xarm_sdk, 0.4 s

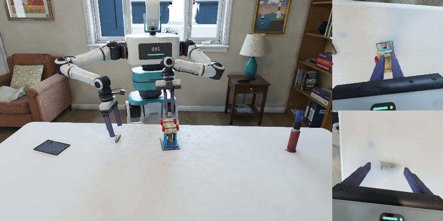R 419 -278 65, 6 16 -99, 93 -35 0, 111. L 446 8 148, 34 -3 -94, 10 99 0, 20. Base. Camera 1511 -280 642, -89 22 -40, 24 97 0
right.set_servo_cartesian([418.7, -278.3, 65.4, 179.9, -9.9, 69.2])
right.set_gripper_position(735)
left.set_servo_cartesian([445.9, 8.4, 148.3, 180.0, 19.8, 174.1])
left.set_gripper_position(130)
base.move(0.0, 0.0, 0.0)

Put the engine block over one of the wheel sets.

right.set_servo_cartesian([418.6, -278.3, 65.4, 179.9, -10.0, 69.2])
left.set_servo_cartesian([444.9, 8.7, 144.3, 180.2, 19.8, 174.1])
left.set_gripper_position(2)
base.move(0.1, -0.1, 0.0)
